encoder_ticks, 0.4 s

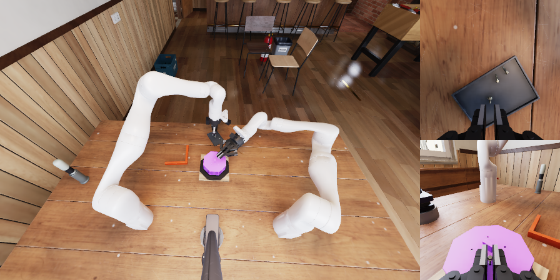R joints -27 98 -79 88 19 67 95, 380 -33 101, -63 73 -26, 76 65 -1, 6. L joints 15 62 -39 65 38 65 38, 583 7 54, 0 0 -100, -100 3 0, 10. Camera -85 4 819, 62 3 -79, 5 -100 0
1737,3158,1148,3044,2268,2812,3134,6,2216,2749,1603,2788,2476,2790,2482,10

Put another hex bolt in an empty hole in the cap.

1737,3156,1150,3045,2271,2809,3132,0,2219,2752,1604,2785,2476,2790,2481,9
